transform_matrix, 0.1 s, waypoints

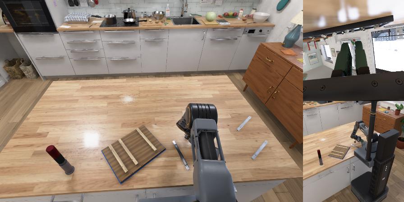R 447 -191 47, -57 -65 -50, 75 -66 0, 10. Base. Camera 23 161 829, 73 -5 -68, -7 -100 0
matrix: 0.327 0.751 -0.573 0.447 0.374 -0.660 -0.652 -0.191 -0.868 -0.001 -0.497 0.047; gripper: 0.010
base: 0.000 0.000 0.000

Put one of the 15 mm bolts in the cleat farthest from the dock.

matrix: 0.327 0.752 -0.573 0.424 0.374 -0.660 -0.652 -0.217 -0.868 0.000 -0.497 0.038
